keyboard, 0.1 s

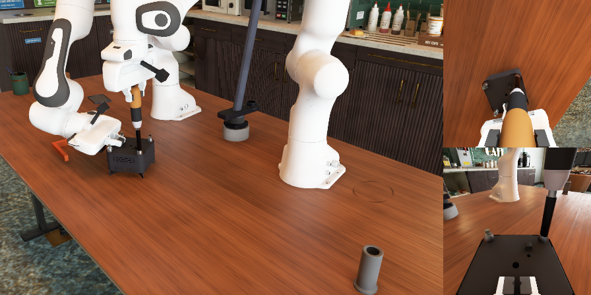R -309 514 1118, 95 25 -17, -17 0 -99, 5. L -236 345 1061, 0 100 -1, -42 -1 -91, 34. Camera 1368, 1 43 90, 100 -1 0

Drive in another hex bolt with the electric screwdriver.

R> z2 L> x6
